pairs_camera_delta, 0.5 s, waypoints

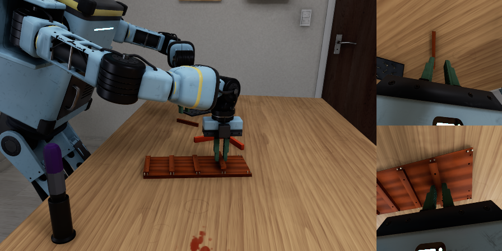R 98 94 957, -1 95 32, 100 -1 6, 14. L -17 -66 1323, -1 95 31, -74 21 -64, 24. Base. Camera 431, 1 -95 -32

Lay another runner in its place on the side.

R: position x=+0 y=+1 z=+0 grip=-14 | L: position x=+0 y=+18 z=+23 rotation rx=+0.1 ry=-9.3 rz=-3.1
